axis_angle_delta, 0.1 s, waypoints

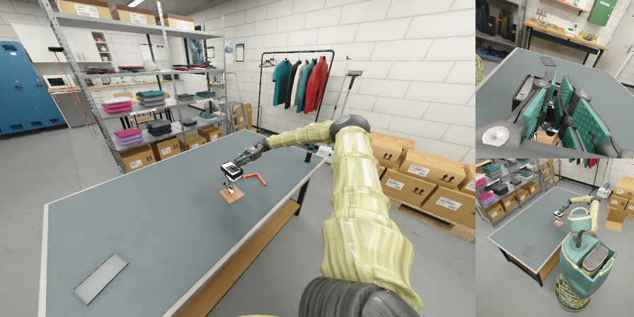R 727 -485 232, -6 98 -18, 100 6 0, 11. Base. Head -35 32. Camera 124 -53 712, 69 -49 -52, -58 -81 0

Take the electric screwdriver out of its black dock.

position: 0.0 0.0 0.2; rotation: -0.65 -0.75 -0.12 0.1
base: 0.0 0.0 0.0
head: 0.2 0.1
